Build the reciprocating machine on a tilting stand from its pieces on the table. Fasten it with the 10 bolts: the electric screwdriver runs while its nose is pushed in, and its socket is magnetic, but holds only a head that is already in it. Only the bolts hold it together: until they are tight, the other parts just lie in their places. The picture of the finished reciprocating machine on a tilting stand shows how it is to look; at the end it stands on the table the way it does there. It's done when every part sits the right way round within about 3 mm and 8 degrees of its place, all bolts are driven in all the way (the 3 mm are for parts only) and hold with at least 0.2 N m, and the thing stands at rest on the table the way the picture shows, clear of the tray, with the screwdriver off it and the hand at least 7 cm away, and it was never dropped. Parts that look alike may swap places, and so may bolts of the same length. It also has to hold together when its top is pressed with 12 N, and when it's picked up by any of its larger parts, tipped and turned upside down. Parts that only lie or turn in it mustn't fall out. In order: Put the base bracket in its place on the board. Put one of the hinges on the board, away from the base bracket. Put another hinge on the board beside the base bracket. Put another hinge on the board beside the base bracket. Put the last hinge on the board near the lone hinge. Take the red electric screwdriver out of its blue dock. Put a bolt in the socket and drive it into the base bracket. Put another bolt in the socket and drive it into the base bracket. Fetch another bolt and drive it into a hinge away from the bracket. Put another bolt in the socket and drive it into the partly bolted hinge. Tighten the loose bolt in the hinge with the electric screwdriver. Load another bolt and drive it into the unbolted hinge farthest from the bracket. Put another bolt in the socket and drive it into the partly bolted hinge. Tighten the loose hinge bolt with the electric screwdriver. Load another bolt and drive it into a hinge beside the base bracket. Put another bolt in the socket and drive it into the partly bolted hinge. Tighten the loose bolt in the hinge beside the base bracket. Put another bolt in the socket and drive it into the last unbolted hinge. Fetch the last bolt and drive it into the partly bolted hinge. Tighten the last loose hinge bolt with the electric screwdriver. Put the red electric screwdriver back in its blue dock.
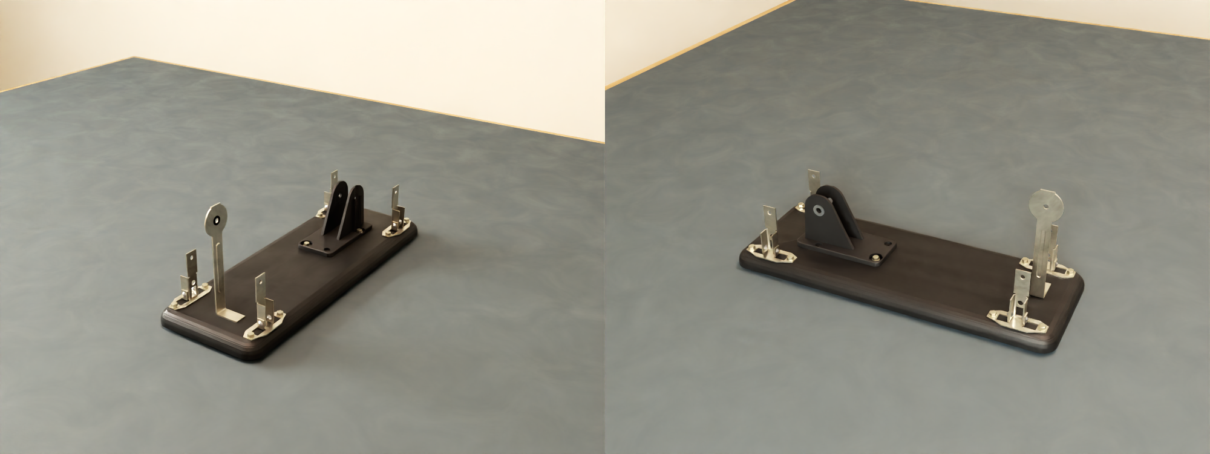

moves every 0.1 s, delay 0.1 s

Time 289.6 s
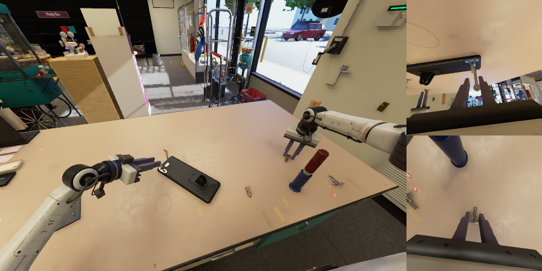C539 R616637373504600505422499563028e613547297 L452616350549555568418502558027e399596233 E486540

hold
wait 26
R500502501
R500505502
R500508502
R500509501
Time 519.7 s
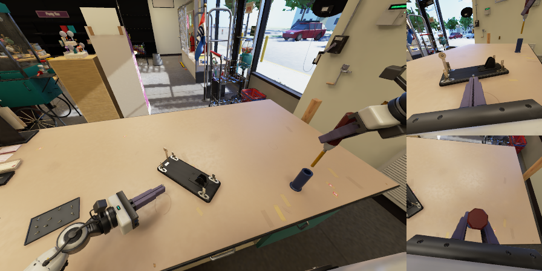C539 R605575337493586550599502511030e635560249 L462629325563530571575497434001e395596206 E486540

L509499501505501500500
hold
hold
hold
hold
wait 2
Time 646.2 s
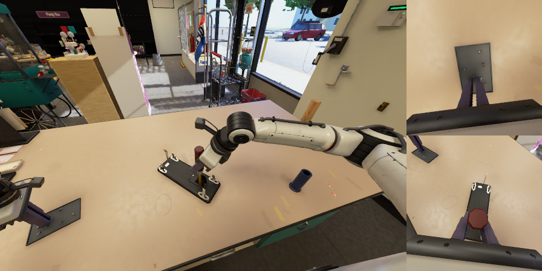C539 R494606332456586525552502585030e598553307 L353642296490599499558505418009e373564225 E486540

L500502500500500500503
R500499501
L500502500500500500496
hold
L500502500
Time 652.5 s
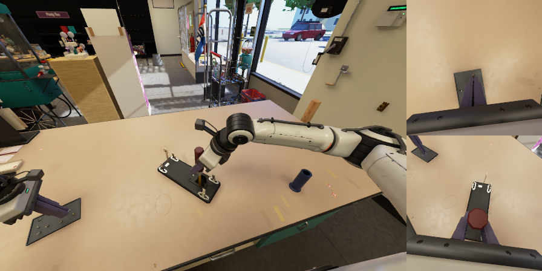C539 R494608333456586525552502585030e597554307 L375635302513599510554502416001e373564222 E486540

L552500515508504482500
L552499514508504482500
R500504500 L551498514508504482500
L551497514509503483500
R501504501 L551497513509503483500
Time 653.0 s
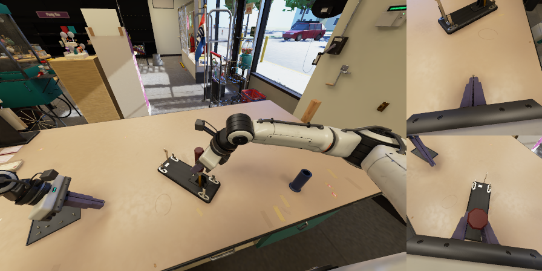C539 R494608333456587525552502585030e597554307 L405636310546586522546498411001e376571222 E486540

L551497512508504482500e513525503
Re502500500 L551497512508504482500
L550496512508504483500
R500504501 L550496512508504483500
L550497512508503483500
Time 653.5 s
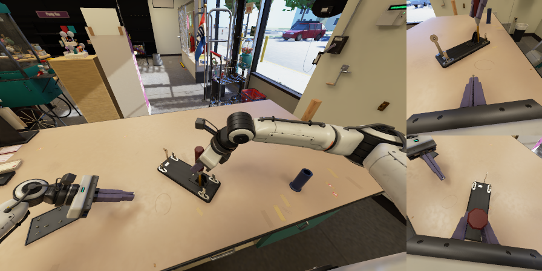C539 R494607333456586524552502585030e598552307 L434633318573562530539498408001e384583224 E486540

L548497511508503484500
R500504501 L544497510508503485500
L537498509506503487500
L530498508505502490500
R500504501 L522498506504501493500
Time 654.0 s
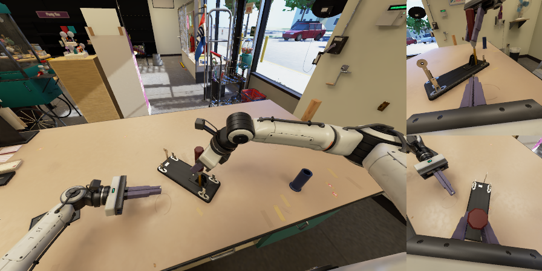C539 R494607333456587524552502585030e598552307 L460631324589532531533501406001e398595230 E486540

L514498504502501495500
L507499503501501497500
R500504501
hold
R500504501
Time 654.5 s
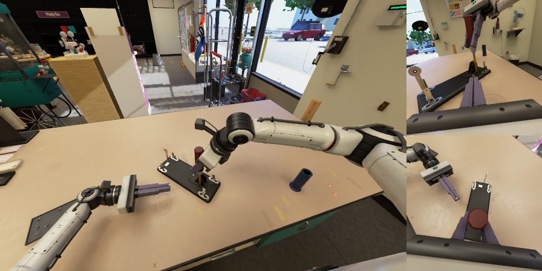C539 R494607333456587524552502585030e598553307 L468630326592523531531502405001e403598233 E486540

hold
hold
R500504501
hold
R500505501
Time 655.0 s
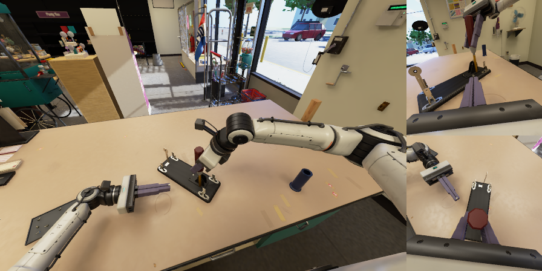C539 R494607333456587524552502585030e598553307 L468630326592523531531502405001e403598233 E486540

hold
R500504501
hold
hold
hold
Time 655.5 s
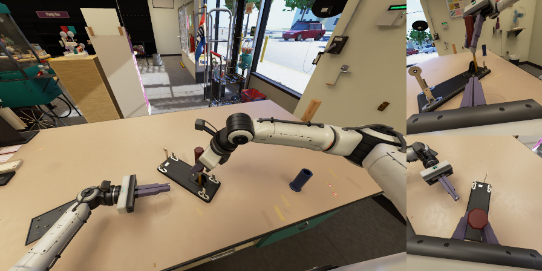C539 R494608333456587524552502585030e598553307 L468630326592523531531502405001e403598233 E486540

hold
hold
hold
hold
R500504501
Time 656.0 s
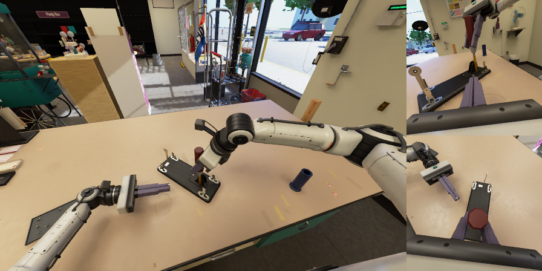C539 R494608333456587524551502586030e598553307 L468630326592523531531502405001e403598233 E486540

R500505501
hold
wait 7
R499503501
R499501501
R500499501
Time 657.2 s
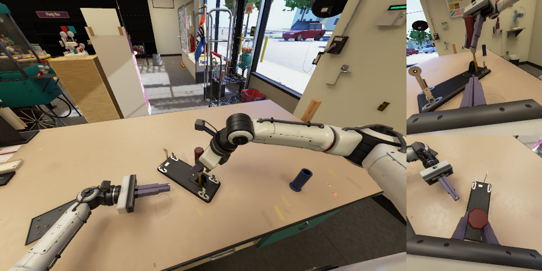C539 R494608333456587524552502585030e597553307 L468630326592523531531502405001e403598233 E486540

R500499501
hold
hold
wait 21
R500499501
R500497500501499501500
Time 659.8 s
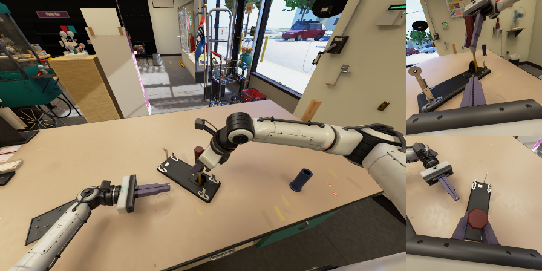C539 R494607333456587524552502585030e598553307 L468630326592523531531502405001e403598233 E486540

R500496500
R500495500501499500500
R499495500501497500500
R500497500
R501499501501501500500
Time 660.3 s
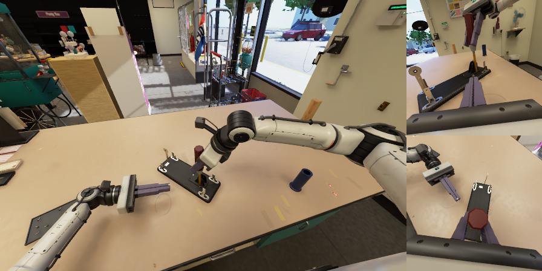C539 R494606332456586524551502586030e598552307 L468630326592523531531502405001e403598233 E486540

R501499501501504500500
R501499501501505500500
hold
R500498500501499500500
R500497500500497500500
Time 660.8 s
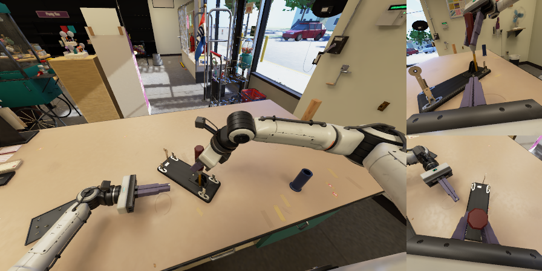C539 R494606332456586526554502584030e598552307 L468630326592523531531502405001e403598233 E486540

R500496500
R500497500
hold
R500499500501500500500
R500499500
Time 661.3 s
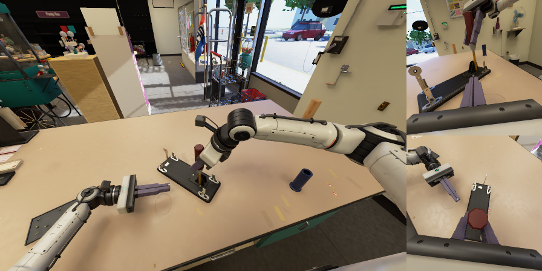C539 R494604332456586524552503586030e598552307 L468630326592523531531502405001e403598233 E486540

hold
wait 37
R500497500
R499485499
R497472497501499500500
R488467494500497500500
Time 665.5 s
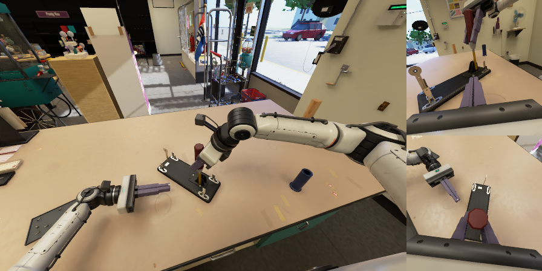C539 R494602332456586525552502586030e598551307 L468630326592523531531502405001e403598233 E486540

R477469491500495500500
R465475491500492500500e468486515
R456482492500489500500
R454487493500489500500
R457491494500490501500
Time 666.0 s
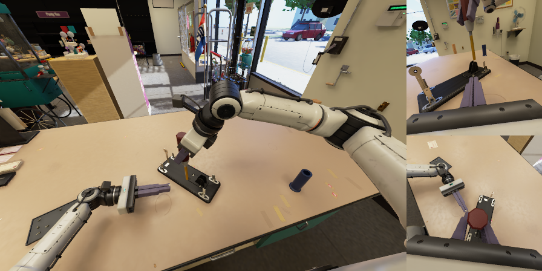C539 R478588328453586519540502591030e583544314 L468631326592523531531502405001e403598233 E486540

R468499495500493501500
R479508496501495501500
R490513498
R498512499
R501506500
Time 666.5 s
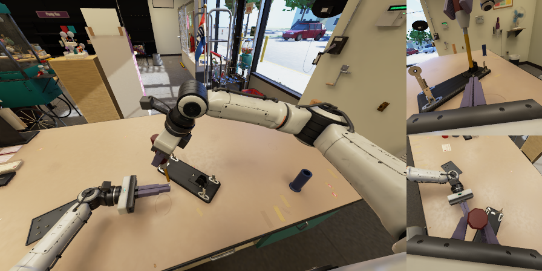C539 R463590326451586513529502596030e569546317 L468631326592523531531502405001e404598233 E486540

hold
hold
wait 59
L500500500500500500508
L500497501
L501495502
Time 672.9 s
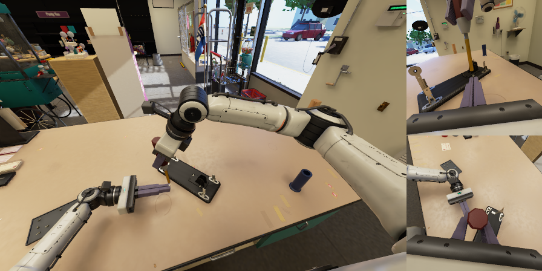C539 R463592326451586513529502596030e570547316 L468631326592523531531502405001e403598233 E486540

L501495502
L500495501
L500496500
L500497500
L500498500
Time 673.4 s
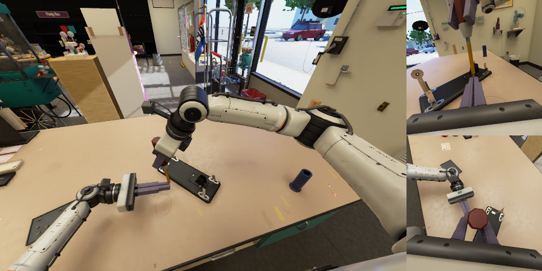C539 R463592326451586513529502596030e570547316 L468628327592523531531502405002e403598233 E486540

L499498500
L499497500
L500497500
L501496500
L501495500
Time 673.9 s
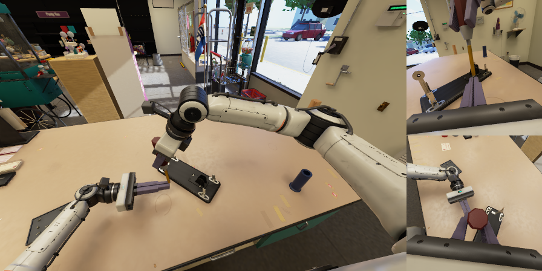C539 R463591326451586513529502596030e570547316 L467627327592524531531502405002e402598233 E486540

L500494500
L500493501
L501492501
L501492501
R500502499499500499500 L500495500501500497500
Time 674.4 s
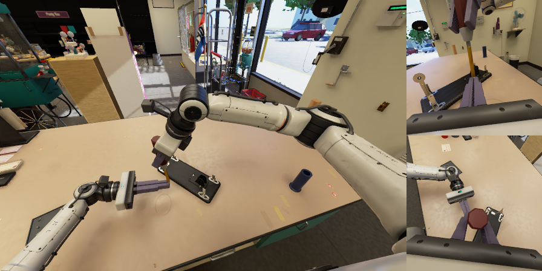C539 R463591326450586514529501596030e570547316 L468625327592524531531502405002e401597233 E486540

L500496500502500494500
L500497500502499493500
L501497500502499493500
L501498500502500493500
R501504499 L501498500502500494500
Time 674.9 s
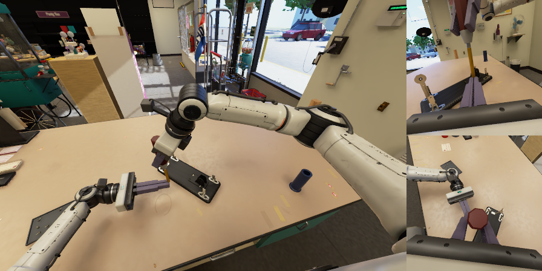C539 R463590326451586513529502596030e570546316 L468624327594516532532502405002e404599233 E486540

L501498500501500496500
hold
L500499501
L500501501
L501502500
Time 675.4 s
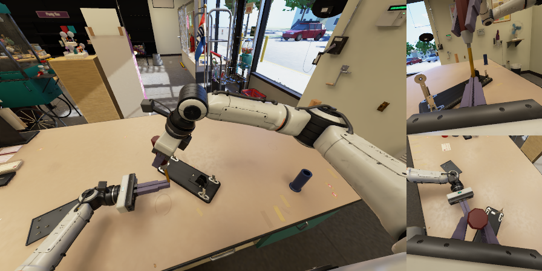C539 R463591326451586514529501596030e570546316 L468624327594510531531502405002e406600234 E486540

L501502500
hold
L500501500
hold
hold
